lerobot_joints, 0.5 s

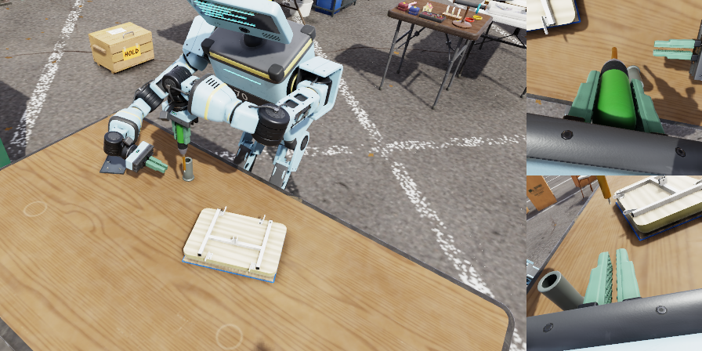R joints 61 34 -44 79 124 -79 98, 477 -104 121, -26 94 -22, 96 24 -10, 7. L joints 119 10 -79 91 95 -101 82, 462 -10 293, -1 0 -100, 2 -100 0, 33. Torso joints 431. Base. Camera 1232 803 1094, -64 -40 -65, -58 81 7
{"right_j1.pos": 61.0, "right_j2.pos": 33.6, "right_j3.pos": -43.6, "right_j4.pos": 78.8, "right_j5.pos": 124.3, "right_j6.pos": -78.7, "right_j7.pos": 98.4, "right_grip.pos": 7, "left_j1.pos": 118.6, "left_j2.pos": 10.3, "left_j3.pos": -79.1, "left_j4.pos": 90.8, "left_j5.pos": 95.0, "left_j6.pos": -101.5, "left_j7.pos": 82.3, "left_grip.pos": 30, "t1.pos": 430.8, "forward.pos": 0.0, "left.pos": 0.0, "turn_left.pos": 0.0}

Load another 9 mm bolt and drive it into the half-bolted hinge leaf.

{"right_j1.pos": 73.5, "right_j2.pos": 46.8, "right_j3.pos": -54.4, "right_j4.pos": 82.5, "right_j5.pos": 106.0, "right_j6.pos": -81.9, "right_j7.pos": 123.6, "right_grip.pos": 8, "left_j1.pos": 114.5, "left_j2.pos": 26.4, "left_j3.pos": -80.3, "left_j4.pos": 102.3, "left_j5.pos": 92.8, "left_j6.pos": -99.6, "left_j7.pos": 77.1, "left_grip.pos": 21, "t1.pos": 429.8, "forward.pos": 0.0, "left.pos": 0.1, "turn_left.pos": 0.0}
